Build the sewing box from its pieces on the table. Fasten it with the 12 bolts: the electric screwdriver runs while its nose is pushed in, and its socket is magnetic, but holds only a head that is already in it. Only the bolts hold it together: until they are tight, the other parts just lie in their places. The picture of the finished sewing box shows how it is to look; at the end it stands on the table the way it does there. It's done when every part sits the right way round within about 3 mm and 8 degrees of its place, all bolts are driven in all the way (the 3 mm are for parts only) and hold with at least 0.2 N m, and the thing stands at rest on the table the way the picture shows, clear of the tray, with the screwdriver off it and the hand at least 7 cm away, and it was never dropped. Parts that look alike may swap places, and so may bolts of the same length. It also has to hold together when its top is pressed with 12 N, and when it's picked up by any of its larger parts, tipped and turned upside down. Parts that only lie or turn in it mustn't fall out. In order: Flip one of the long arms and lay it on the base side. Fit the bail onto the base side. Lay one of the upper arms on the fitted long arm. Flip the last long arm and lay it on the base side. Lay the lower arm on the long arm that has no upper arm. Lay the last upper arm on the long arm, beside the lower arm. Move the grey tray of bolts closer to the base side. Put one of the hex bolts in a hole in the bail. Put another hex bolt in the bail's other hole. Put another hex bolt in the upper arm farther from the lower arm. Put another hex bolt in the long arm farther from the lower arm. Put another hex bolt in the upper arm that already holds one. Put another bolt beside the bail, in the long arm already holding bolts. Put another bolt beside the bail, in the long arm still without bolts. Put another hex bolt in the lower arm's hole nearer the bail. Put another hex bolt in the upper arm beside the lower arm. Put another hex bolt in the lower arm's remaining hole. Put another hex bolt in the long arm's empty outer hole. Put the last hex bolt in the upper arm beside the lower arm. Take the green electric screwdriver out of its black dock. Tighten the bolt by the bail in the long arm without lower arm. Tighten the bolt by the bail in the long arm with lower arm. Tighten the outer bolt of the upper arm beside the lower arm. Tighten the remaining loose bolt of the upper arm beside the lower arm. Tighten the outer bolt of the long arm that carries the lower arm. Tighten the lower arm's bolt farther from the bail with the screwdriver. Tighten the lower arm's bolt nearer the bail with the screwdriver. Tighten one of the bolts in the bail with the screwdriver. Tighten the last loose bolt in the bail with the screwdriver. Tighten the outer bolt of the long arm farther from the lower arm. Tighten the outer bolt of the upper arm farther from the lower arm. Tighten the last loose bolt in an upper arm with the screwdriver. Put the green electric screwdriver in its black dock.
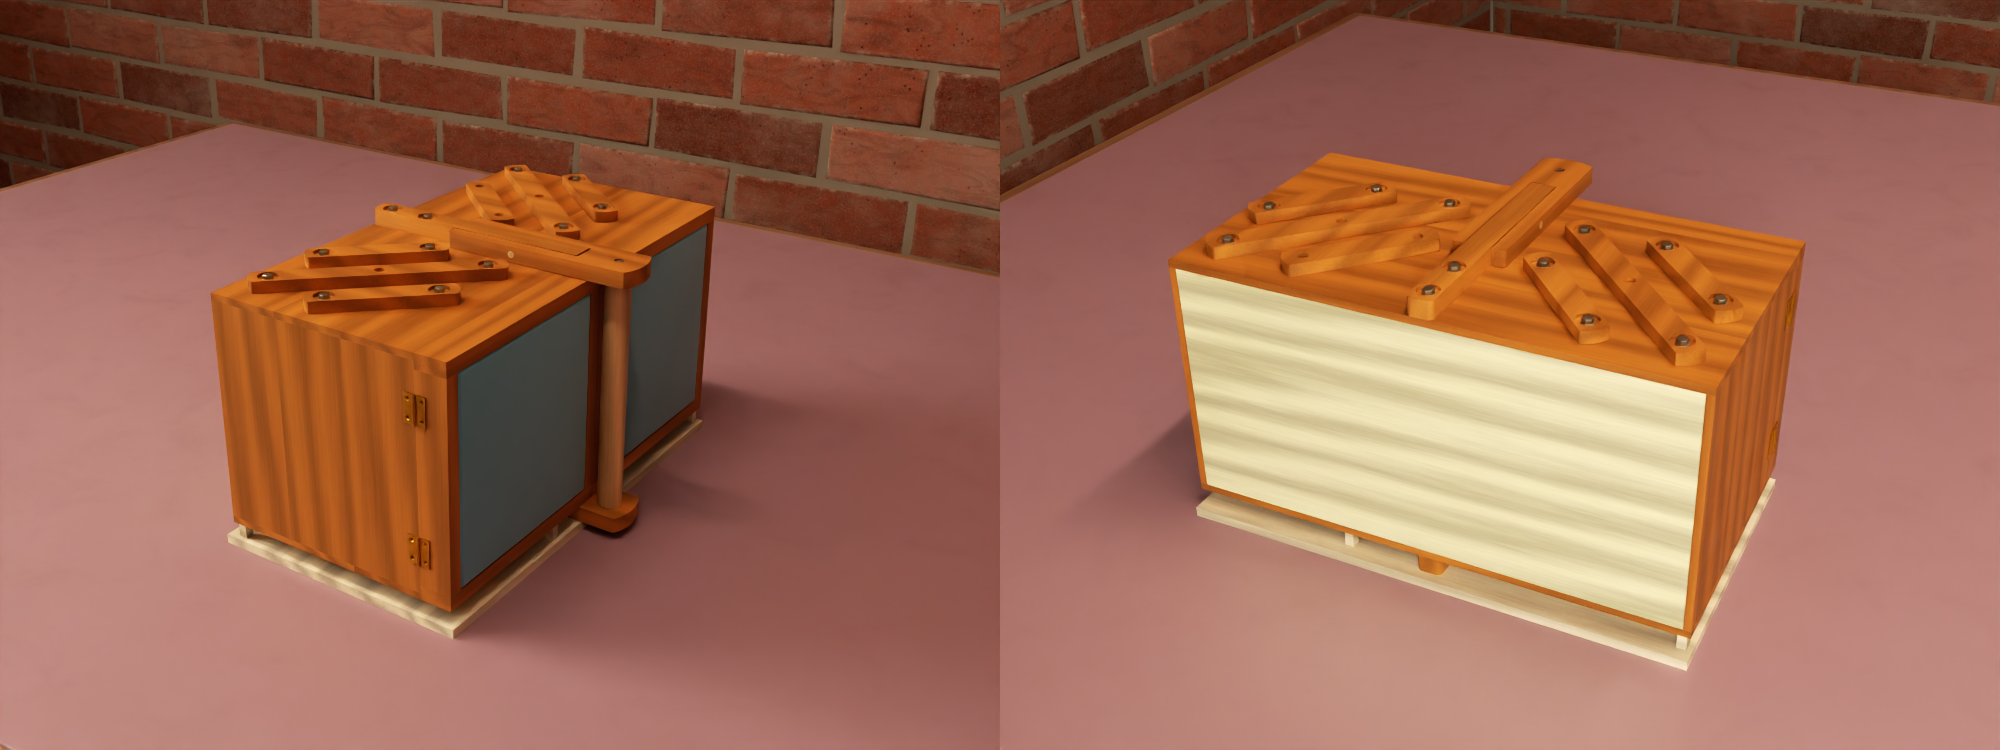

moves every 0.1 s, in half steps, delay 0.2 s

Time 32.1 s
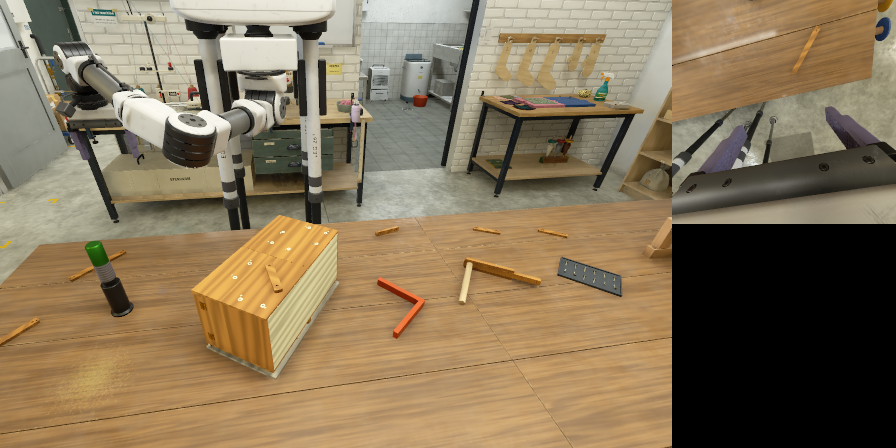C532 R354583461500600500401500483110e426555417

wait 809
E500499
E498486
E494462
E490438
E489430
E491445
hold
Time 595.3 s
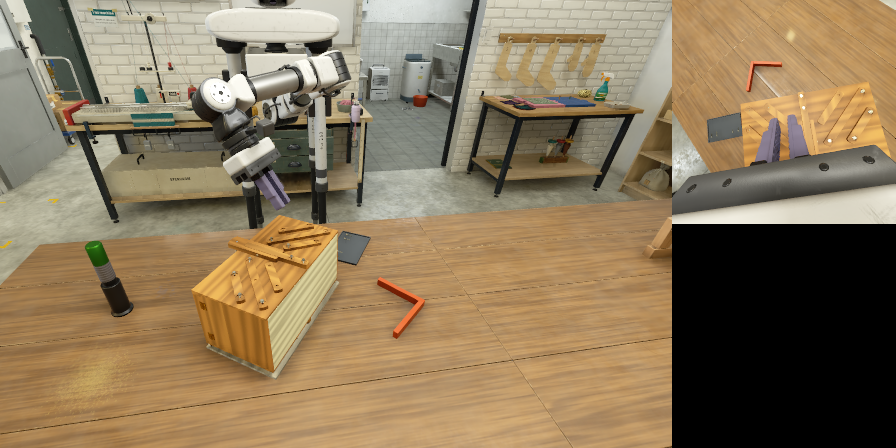C532 R474581403553583480464500407012e495529488

R500466498e515454484
R500480498e515468484
Re514482486
hold
hold
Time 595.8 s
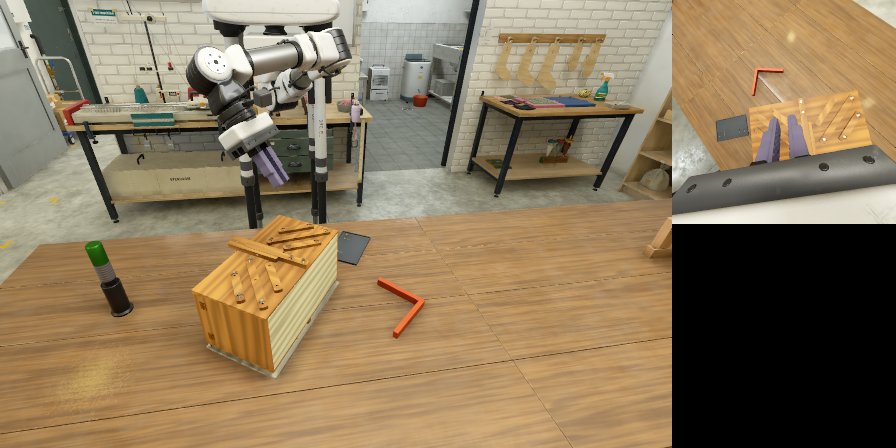C532 R474571403553583480464500407012e497520487

hold
hold
hold
hold
hold
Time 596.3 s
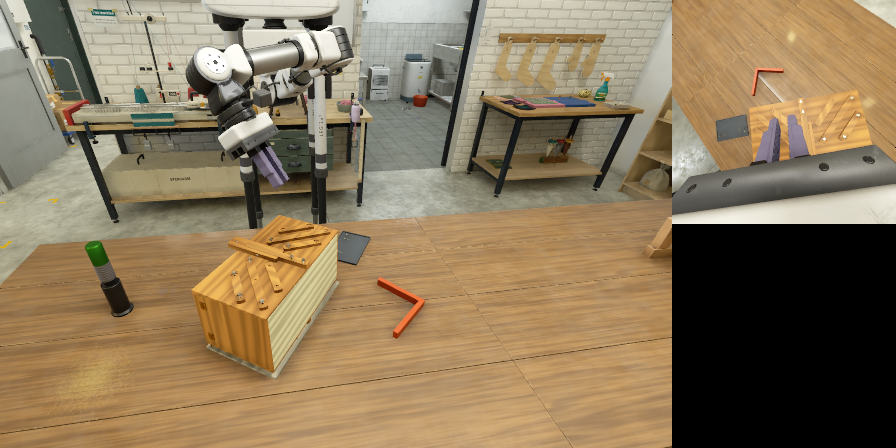C532 R474572403553582480464500407012e497520487

R503500509502504498500
R509500520507512495500
R518502537516524490500e533504522
R529506557524536488503e549510532
R539516573533546485500
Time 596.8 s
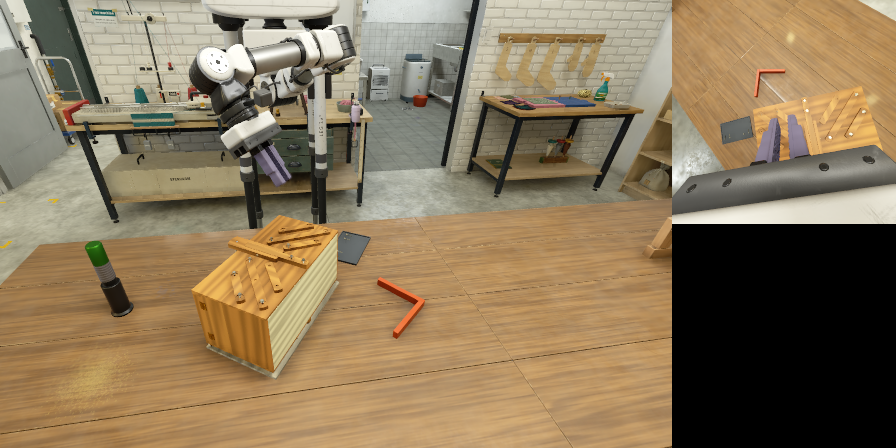C532 R476572407554582479455507411012e500520489

R545522582537554482500
R544528588540556478500
R544534590542558478500e557510558
R541544586544558479500
R540552581544556479500
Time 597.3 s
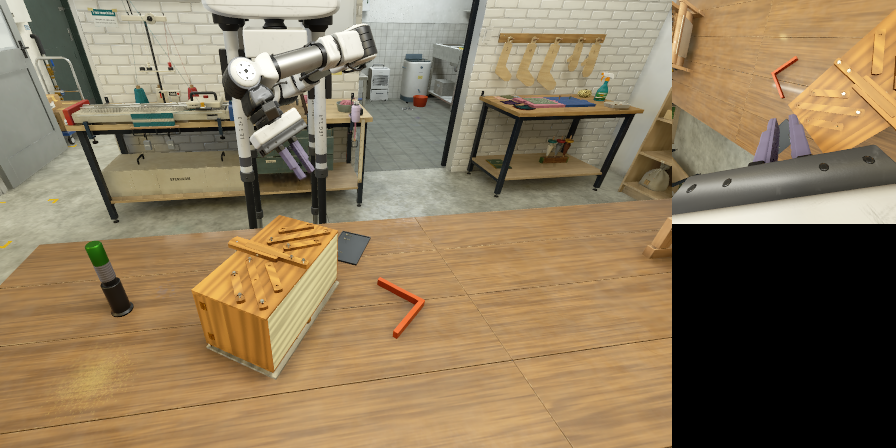C532 R487578429558579479424542450015e516520504

R538556577544556479500
R537558573544554479500
R537562569546554479500e534528542
R536566563546554479500
R533568558546554481500
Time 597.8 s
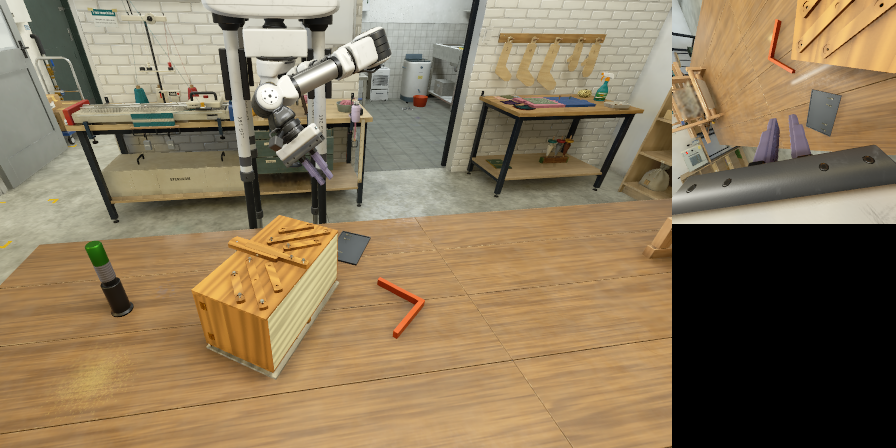C532 R497593449562576479425565514015e526523518

R528568553546552479500
R525574549548552479500e513524508
R524580542548552479500e516538503
R522586538548552479500
R519588531548552479500
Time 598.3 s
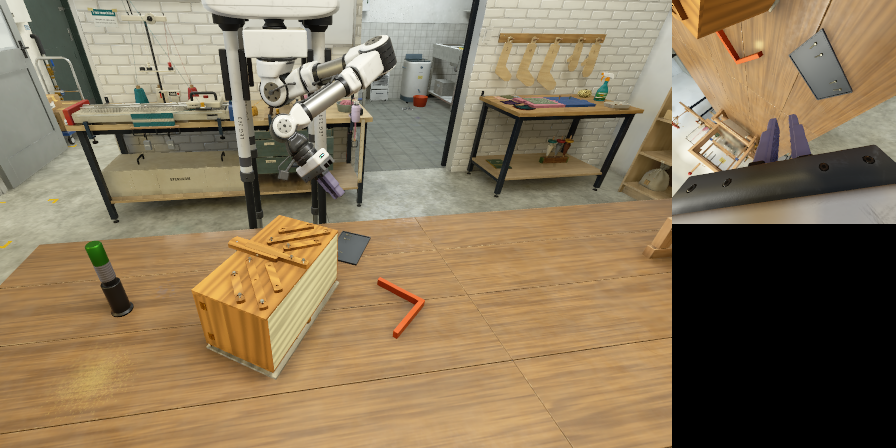C532 R505613463566573479459557571015e531529523

R516590525550550480500
R515590521550550480500e499548467
R511586518548546481500
R508578515543542483500
R503560509534532487500
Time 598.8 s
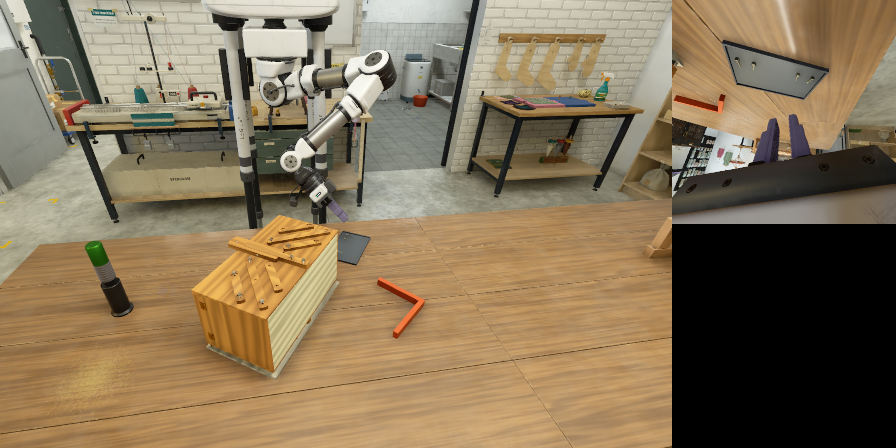C532 R509637470569569480508520598015e530539514

R501542504524522492500
R502524502513512496500
R500510502
hold
R500500500
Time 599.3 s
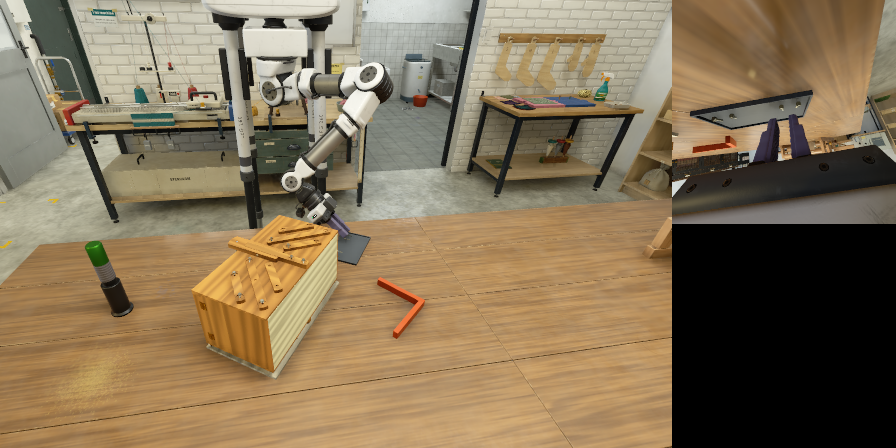C532 R510647471571568480527500596015e527543507

R500500500500500500500
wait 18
R500500500500500500497
R500502500500500500507e503508505
R500508502e509518509
R500512502500502500500e510524512
R500512500e510526512
R498512500
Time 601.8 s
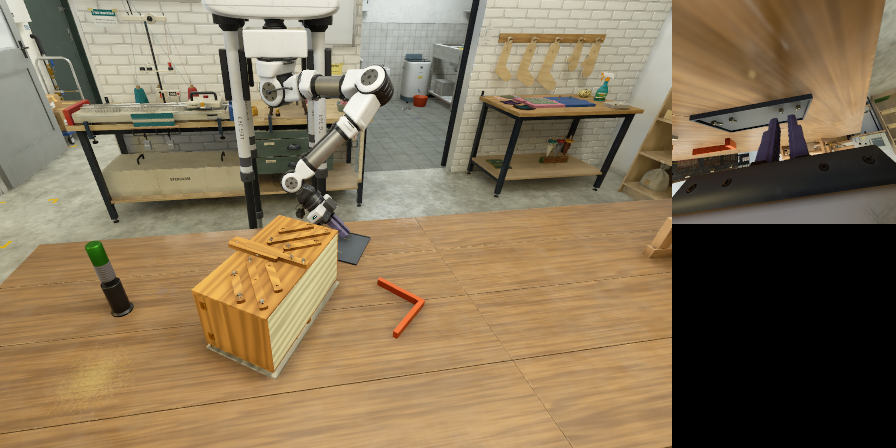C532 R510648471571568480527500596012e527545508

R498510500
R498510500
R500508502
R500506502
hold
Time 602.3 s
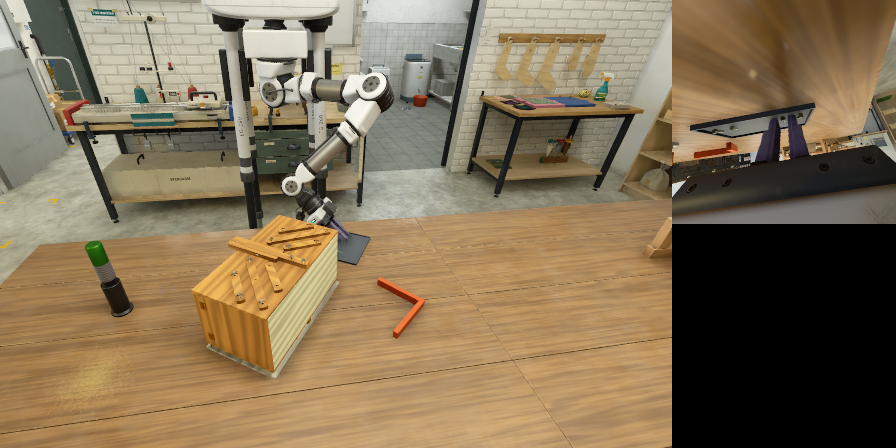C532 R510651471571568480528500596012e529550509

hold
R500504500500500502488
hold
hold
hold
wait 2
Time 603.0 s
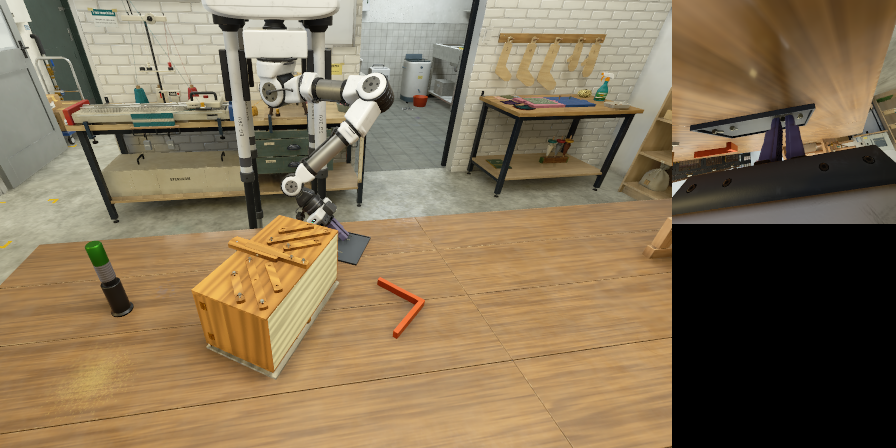C532 R510651471571568479528501596006e529550509

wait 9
R500502500
R500496500
R500482498
R495458493502500502500
R490438486505500509500
R487424480507500519500
R484416473510502528500e522442566
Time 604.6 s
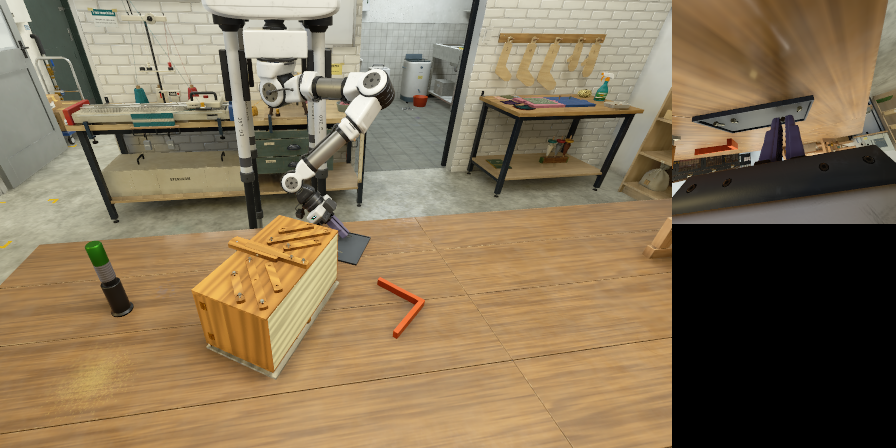C532 R509645470569569480528500596006e529543512

R477412466514502537500e524458575
R470414459517502545500
R463420453516502549500
R458426449516502549500
R455432442516502549500
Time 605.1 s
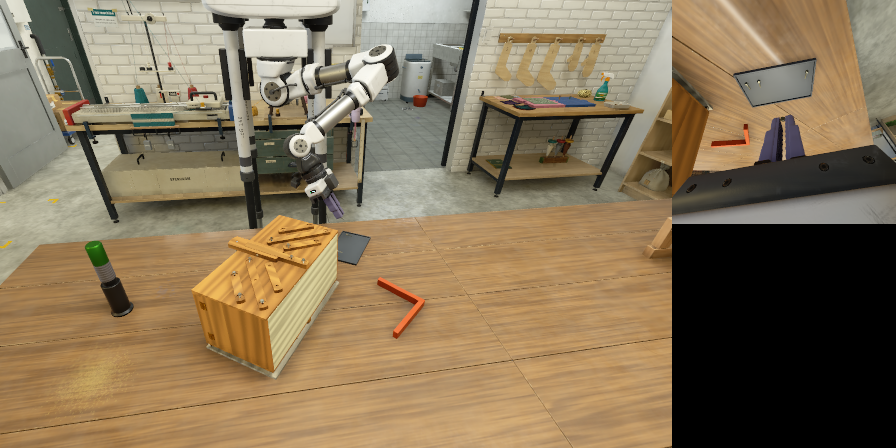C532 R503622461543589489529498596006e533530528

R454440436518502552500
R452450432518502552500
R450458431516502551500
R446468431514502549500
R445478428514502549500e475552429
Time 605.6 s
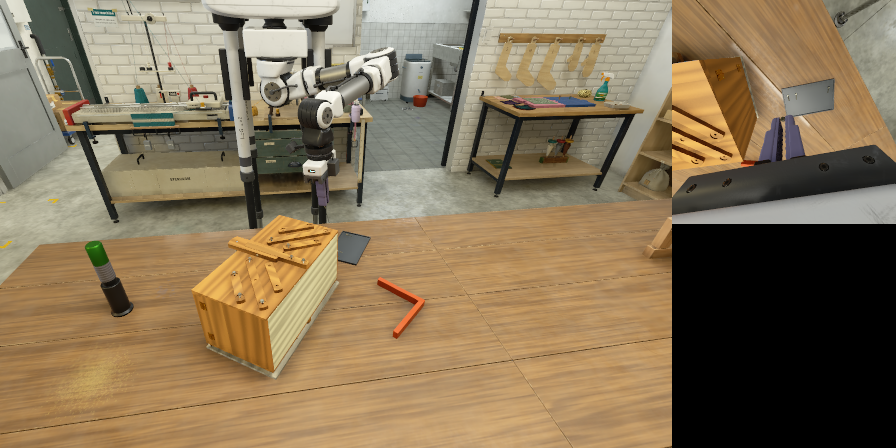C532 R490606445498600504532497595006e532538521

R443490426516502549500
R445500426515502545500
R450514435510500538500
R458520449508500528500e462542447
R474518463503500517500
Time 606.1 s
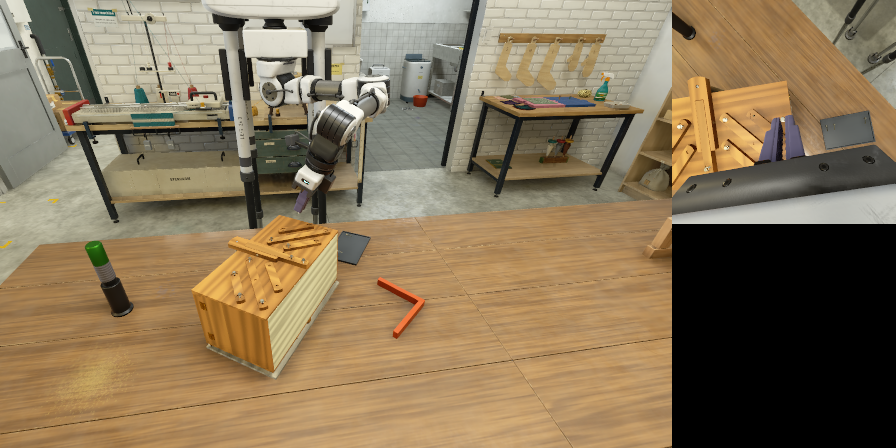C532 R477602427459590517535498594006e525550504

R485514477501500508500
R493510491
hold
hold
hold
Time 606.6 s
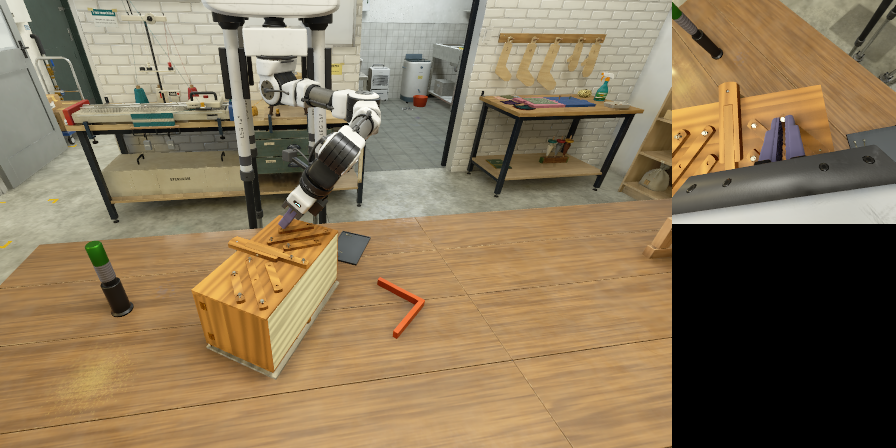C532 R470606418446582520535500594006e519558495

hold
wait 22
R502502500
R502504500
R502506500
R500506498
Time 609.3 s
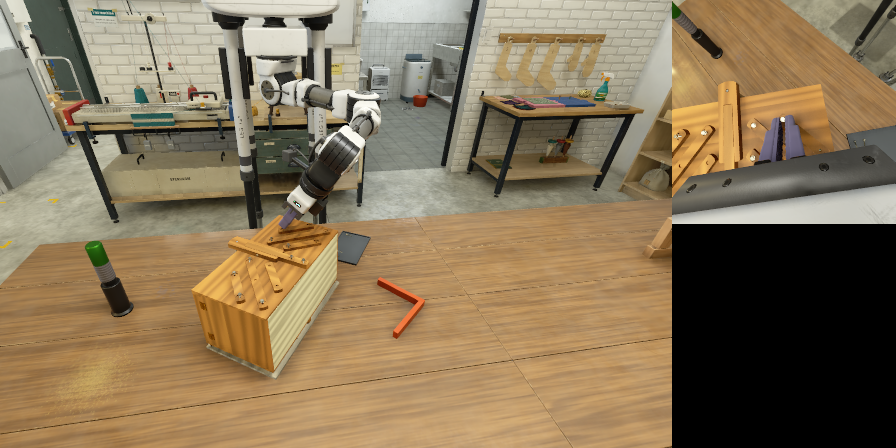C532 R470606419446582520535500594006e519558496

R500506498
R500506500
R500504500
R500504500
hold
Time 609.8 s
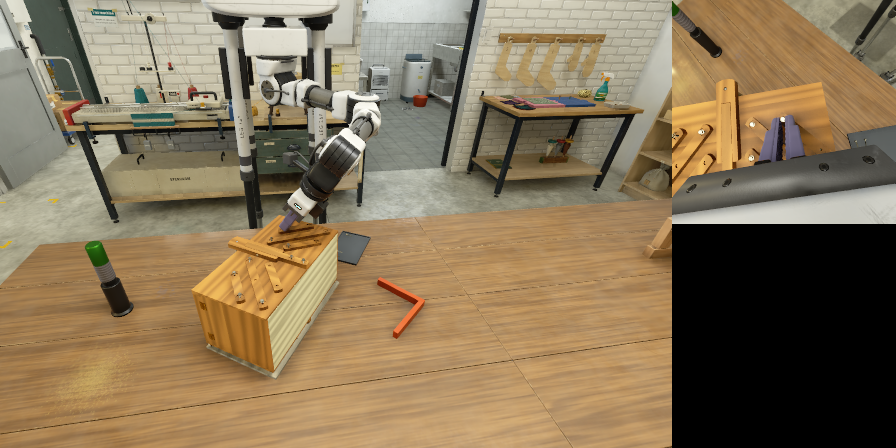C532 R470607418446582520535500594006e519559495

hold
hold
hold
hold
hold
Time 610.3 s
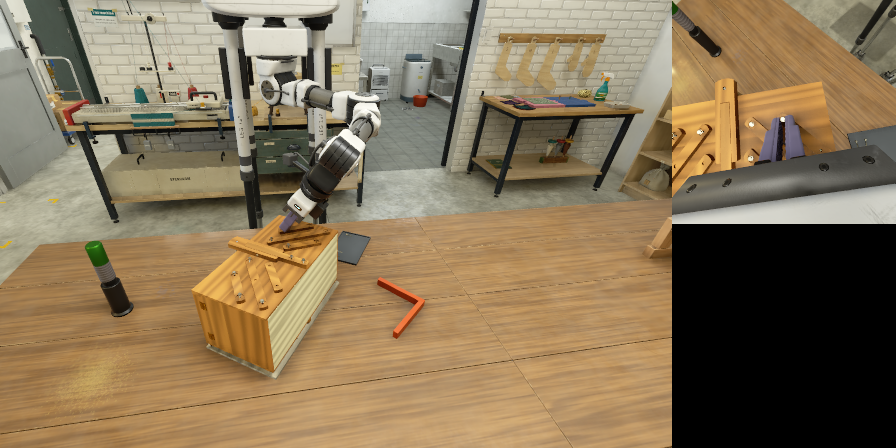C532 R470607418446582520535500594006e519559495

hold
R500500500500500500514
R500500500500500500506
hold
hold
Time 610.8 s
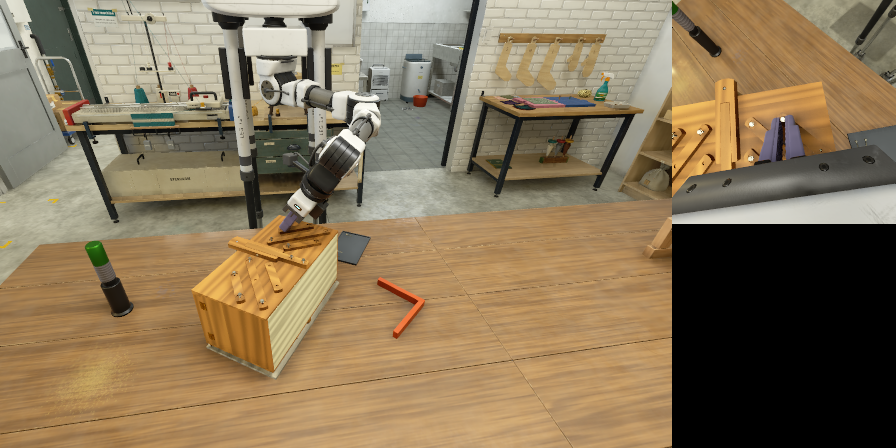C532 R470607418446582520535500594006e519559495

hold
hold
hold
R500494500
R500484500
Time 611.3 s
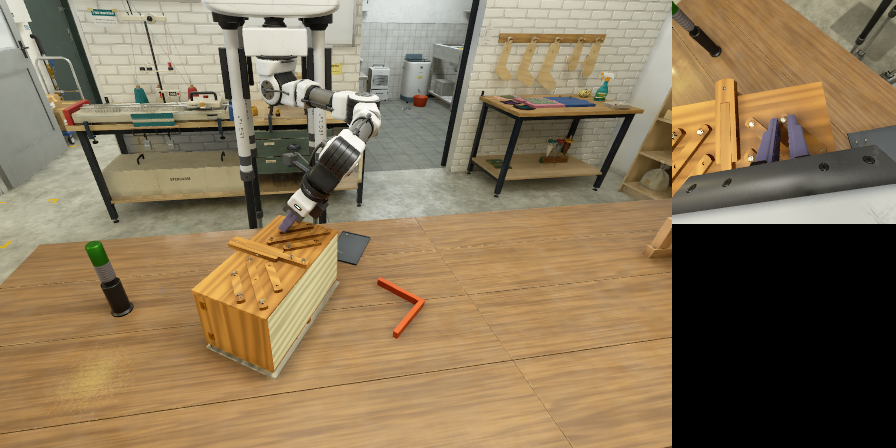C532 R470607418446582520535500594012e519559495

R505470507
R514458516500500498503
R528452529497500493500e525464530
R542452541492500487500
R554468555488502474500
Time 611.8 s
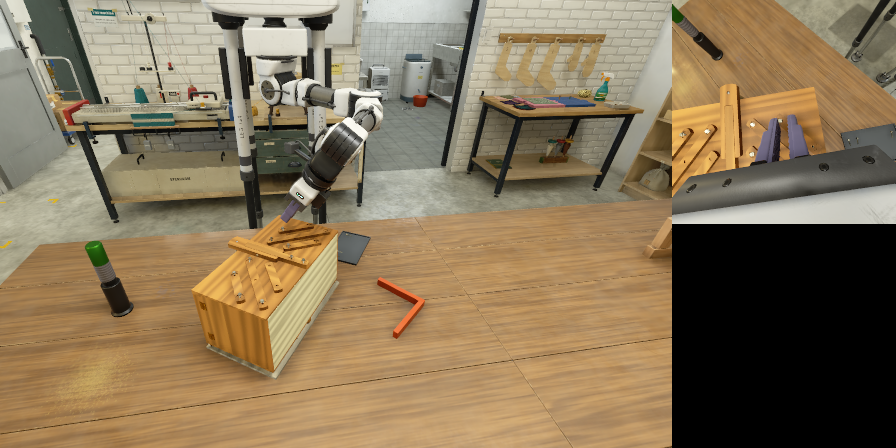C532 R473599422448583519535500594014e522554499

R561492563484502463500e544448578
R561516563479502454500
R559536562476504449500
R552550555476504448500
R547564548476502448500e514462553
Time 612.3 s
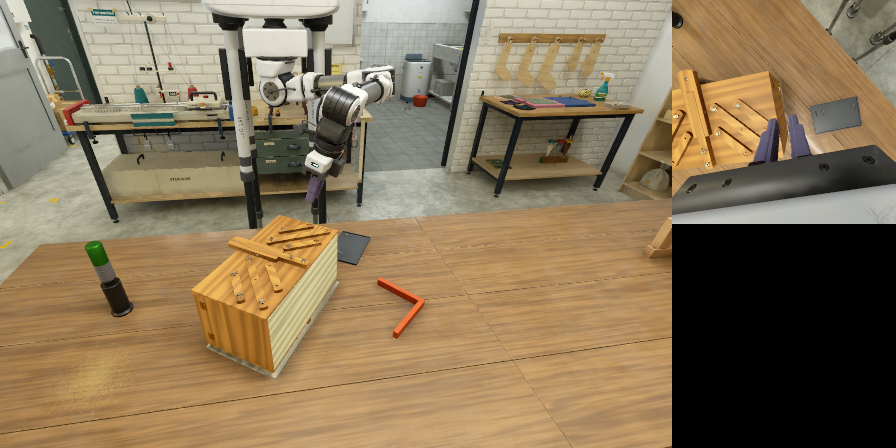C532 R489599438481598504538504593015e533541519

R540570541476502446500
R534574540478504446500
R527580535478504446500
R524582526476502446500
R519586519478502448500
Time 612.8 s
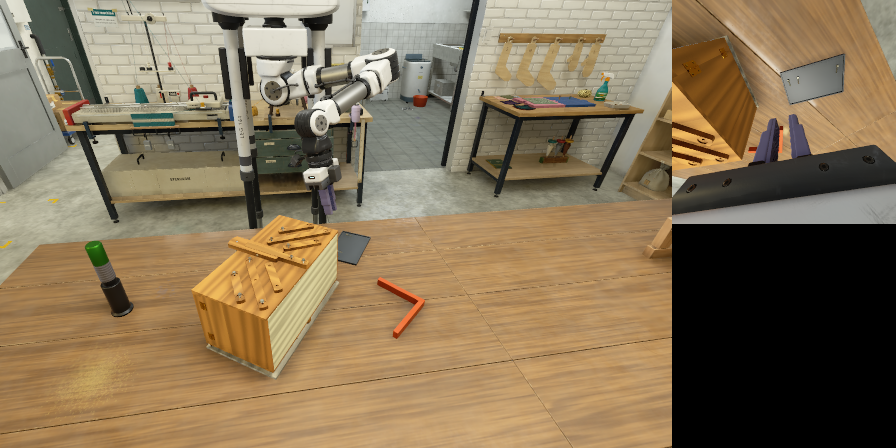C532 R499618449530594483542503591015e534535527

R514590516480502450500
R508588515484502459500
R504582513489502470500
R505566509493500481500
R503546505
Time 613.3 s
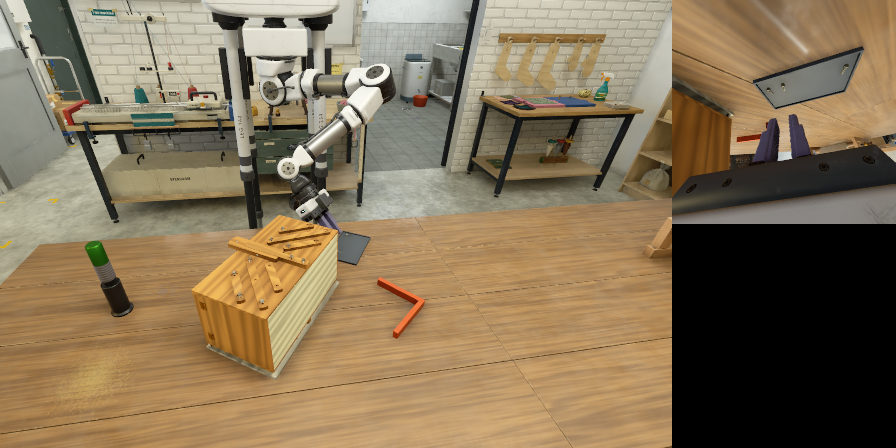C532 R503641454563571468545501590015e529548510

R504524501498500498500
hold
hold
hold
R500500500
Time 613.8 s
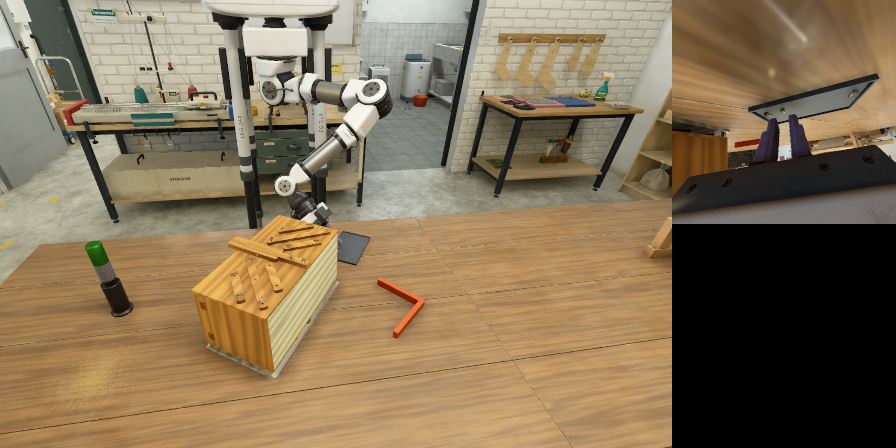C532 R503648454566568467545501589015e528554508

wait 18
R500500500500500500497
R502504500
R502508500
R502512500
R502510500
R500510500
R500510502
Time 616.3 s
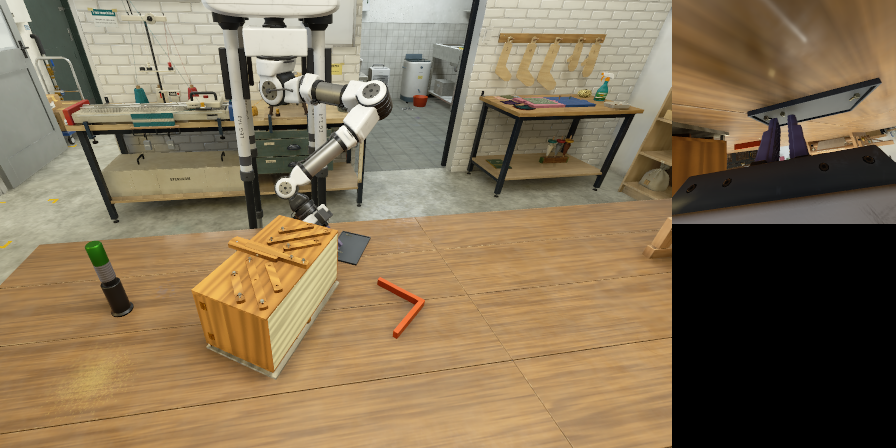C532 R504650455566568467545501589012e528555508

R500508502
R500506500
R498504500500498500488
Re497498493
R500504500
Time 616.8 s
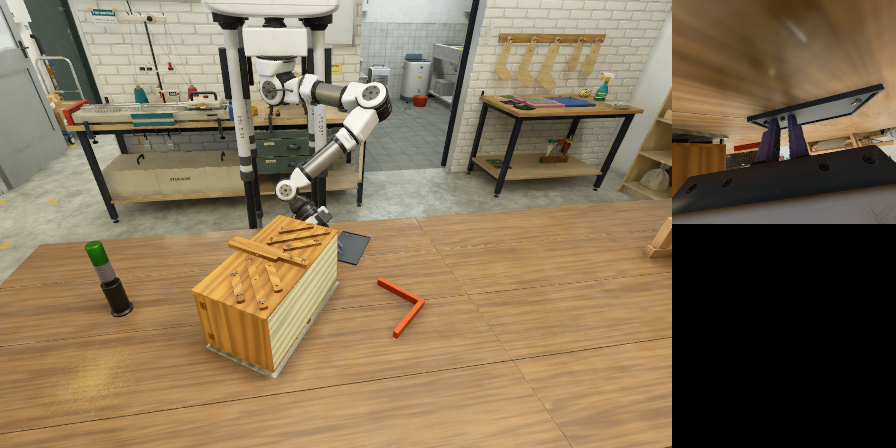C532 R504651455566568467544501590012e528557508

hold
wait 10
R500502500
R500494502
R500480500
R499456496500500502500
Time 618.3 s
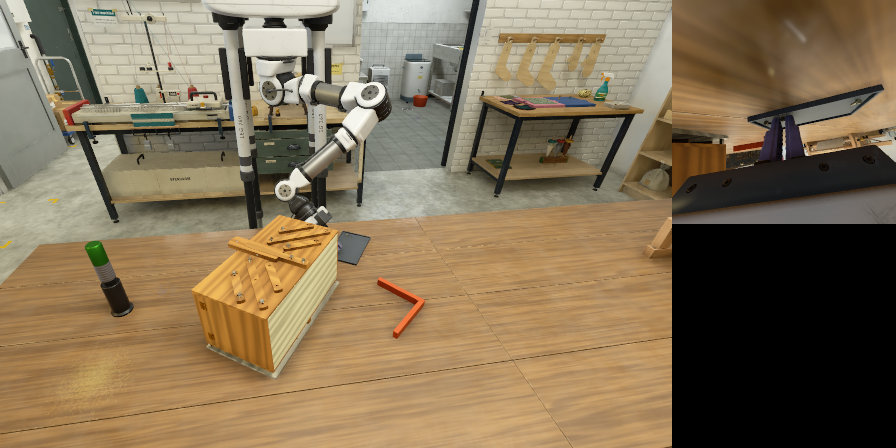C532 R503651455566568467544500590006e528556507

R498434489501500506500
R497416483499498516500
R498408477499494528500
R496408475499490542500
R495410471500488553500
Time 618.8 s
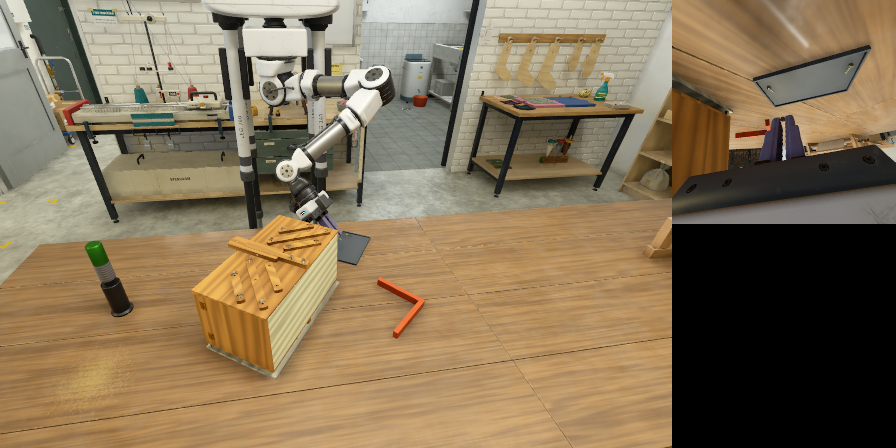C532 R503633451558575469542506591006e531542516

R492412464501486557500
R489414458503484559500e514486551
R488420451504482561500
R489426445506482562500
R486434439509482560500
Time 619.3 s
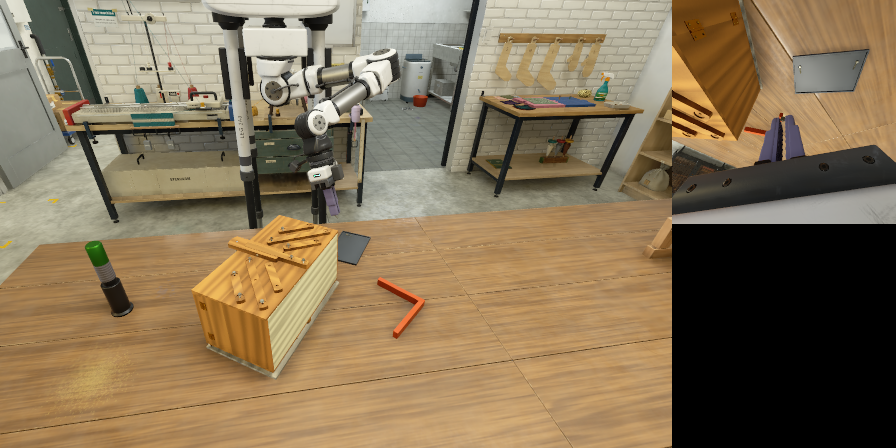C532 R500609441517595475521521596006e536536531

R481446432513482559500
R478460425515482557500e486544437
R476478421515482555500
R475502419516484553500
R476524423515486545500
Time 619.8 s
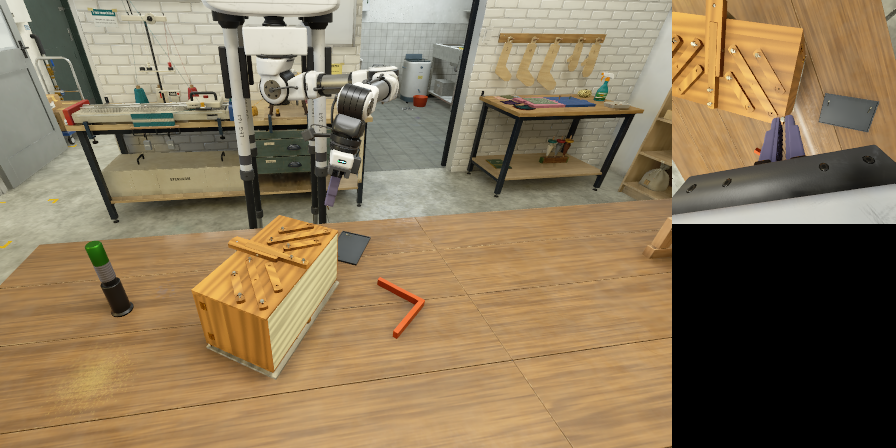C532 R495595423467593485494513599006e534547519

R482538436513490532500e462546435
R487540455509492522500
R492534472504496511500
R496526485
hold
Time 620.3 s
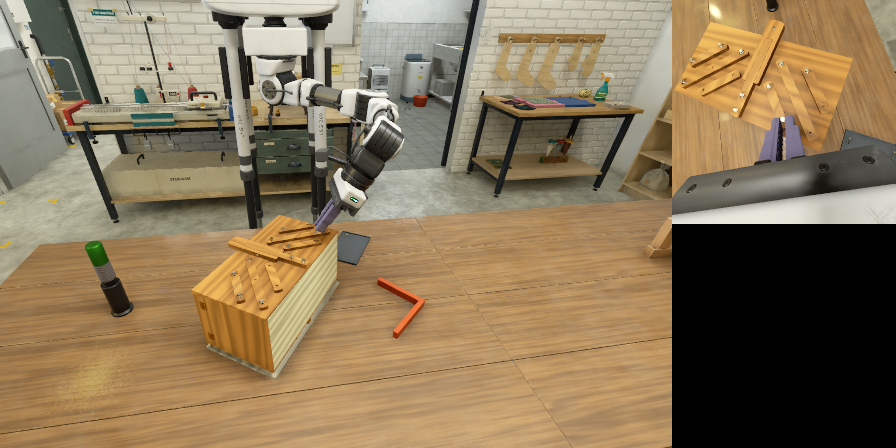C532 R490604408443582491484500599006e525560503

hold
hold
R502500500
hold
hold
hold
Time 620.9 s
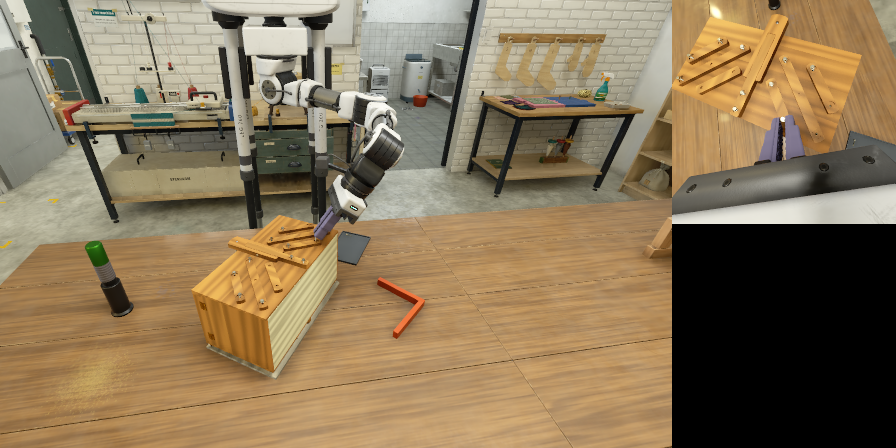C532 R491605407444582491484500599006e524560503

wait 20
R500502500
R502504502
R502506502
R500506502
R500506500
R500506500
R500506500
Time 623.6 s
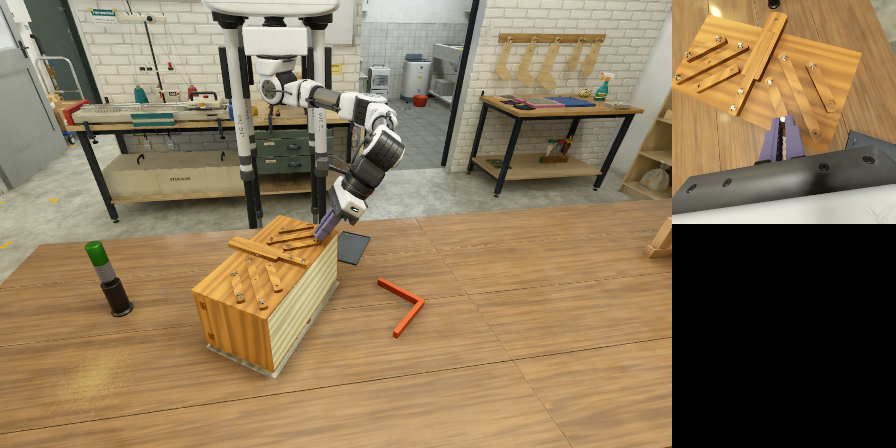C532 R491607408443582491484500599006e525561503

R502504500
hold
R500500498
hold
R500500500
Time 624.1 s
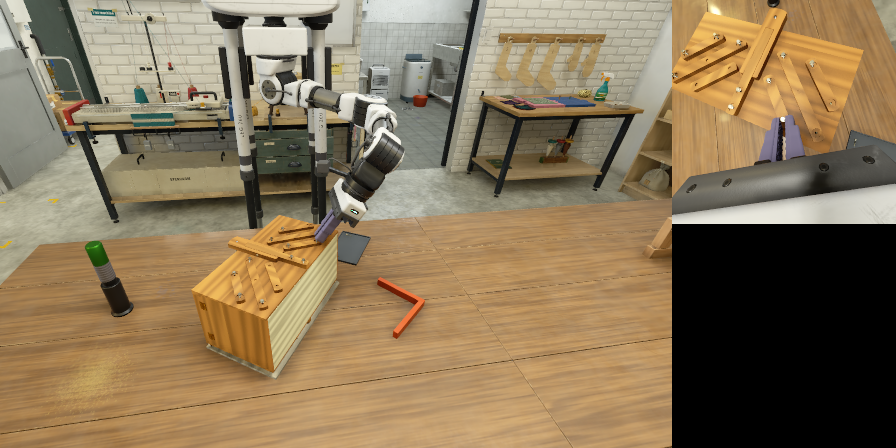C532 R491608408443582491484500599006e525562503

hold
hold
hold
hold
hold
hold
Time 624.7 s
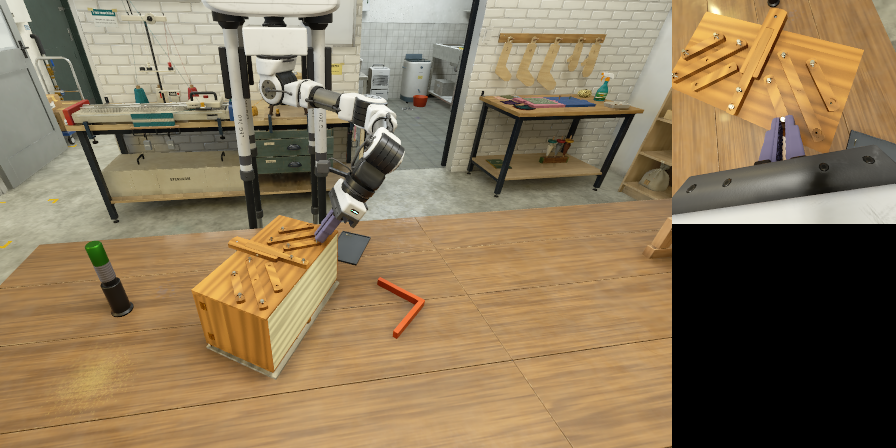C532 R491608407444582491484500599006e524562503

R500500500500500502514
R500500500500500502506
hold
hold
hold
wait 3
